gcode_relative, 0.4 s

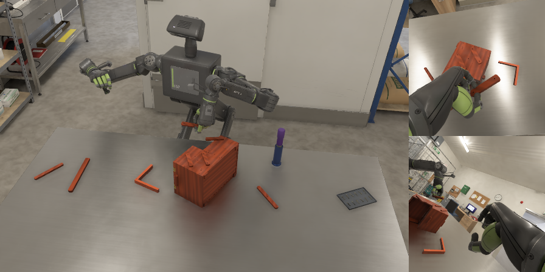R 450 -222 1094, 39 65 -65, 35 55 76, 19, tips 17 23 106, 17 70 107, 6 43 74, -10 41 66, -21 39 59. L 454 221 1026, -15 -53 -84, -77 -48 43, 4, tips 17 -33 106, 18 -60 107, 7 -45 63, -10 -42 56, -22 -42 51. Base. Camera 1808 843 2090, -74 -31 -60, -40 92 1

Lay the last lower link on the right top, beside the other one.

T1 G91 G1 X-14.4 Y-40.0 Z-5.8 A-13.8 B13.4 C-16.7 S18.3
T2 G91 G1 X-0.3 Y79.6 Z-20.9 A19.0 B-4.5 C-6.7 S0.0
